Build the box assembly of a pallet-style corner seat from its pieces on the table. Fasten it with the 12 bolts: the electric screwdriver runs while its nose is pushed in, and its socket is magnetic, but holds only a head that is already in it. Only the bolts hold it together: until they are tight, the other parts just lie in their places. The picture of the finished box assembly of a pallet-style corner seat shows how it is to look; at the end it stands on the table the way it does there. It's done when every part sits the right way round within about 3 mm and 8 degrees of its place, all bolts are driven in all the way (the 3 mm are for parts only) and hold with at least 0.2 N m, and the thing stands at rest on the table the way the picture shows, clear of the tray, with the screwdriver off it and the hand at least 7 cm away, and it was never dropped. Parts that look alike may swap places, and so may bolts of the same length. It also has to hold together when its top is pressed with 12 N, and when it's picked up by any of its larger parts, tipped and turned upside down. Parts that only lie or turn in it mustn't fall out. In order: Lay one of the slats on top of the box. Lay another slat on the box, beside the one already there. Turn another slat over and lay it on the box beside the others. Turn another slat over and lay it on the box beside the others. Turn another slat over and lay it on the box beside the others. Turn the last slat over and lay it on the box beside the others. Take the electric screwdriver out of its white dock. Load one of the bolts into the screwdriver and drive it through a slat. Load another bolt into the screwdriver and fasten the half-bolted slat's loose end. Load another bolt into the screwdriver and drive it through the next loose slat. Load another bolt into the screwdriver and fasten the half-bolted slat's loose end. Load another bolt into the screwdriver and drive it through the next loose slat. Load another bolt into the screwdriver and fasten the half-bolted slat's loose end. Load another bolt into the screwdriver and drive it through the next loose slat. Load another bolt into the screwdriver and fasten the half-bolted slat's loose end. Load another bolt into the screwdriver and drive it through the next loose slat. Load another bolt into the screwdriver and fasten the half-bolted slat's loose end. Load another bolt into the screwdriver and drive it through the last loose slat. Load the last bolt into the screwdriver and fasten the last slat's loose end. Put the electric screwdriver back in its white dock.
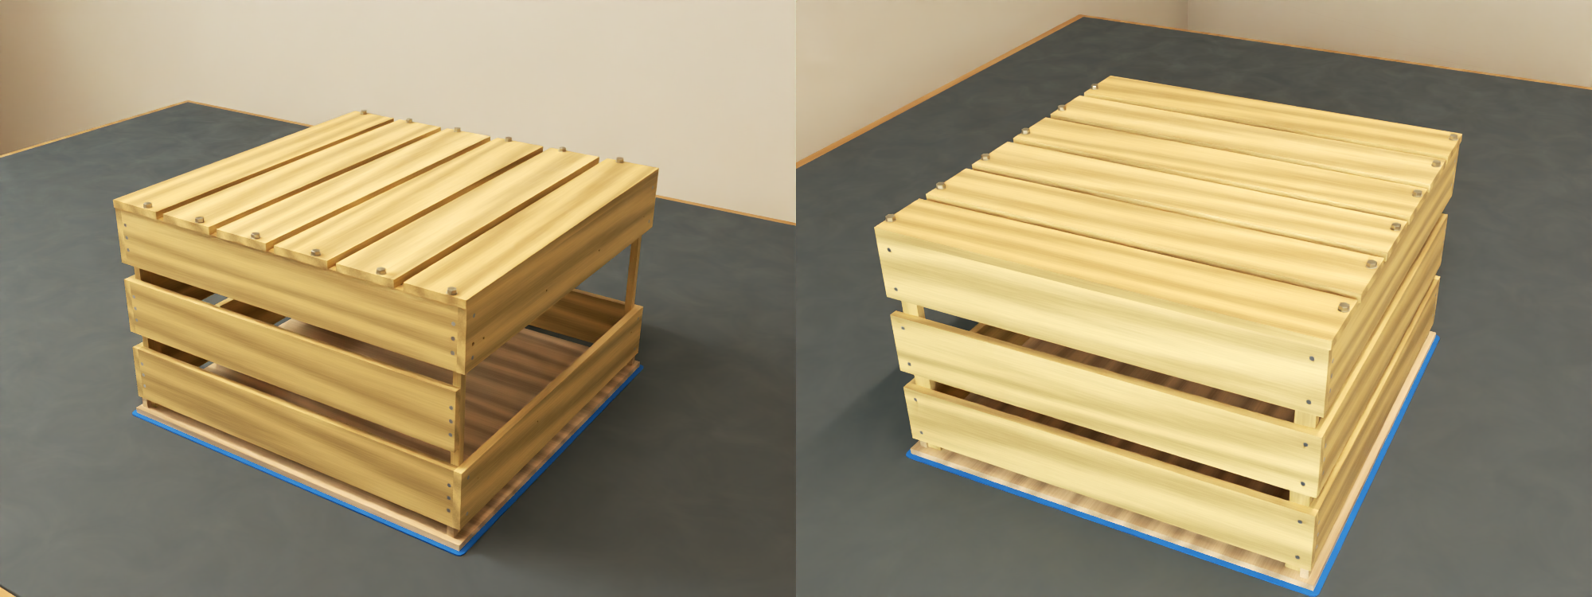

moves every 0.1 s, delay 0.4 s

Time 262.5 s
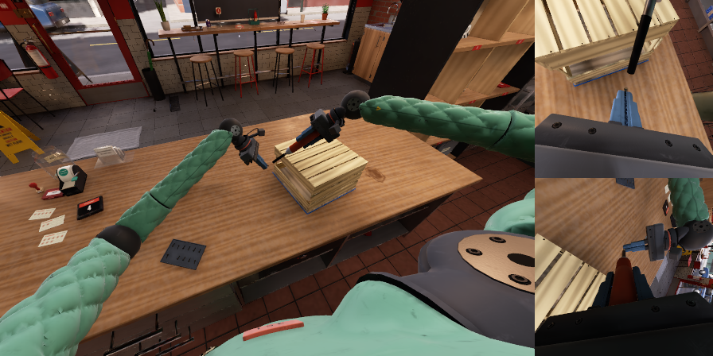C547 R530612400430571504429429504031e671564323 L497645402558581496493500400002e391634306 E479546

L506492498
L504494499
L502495499
L502495499
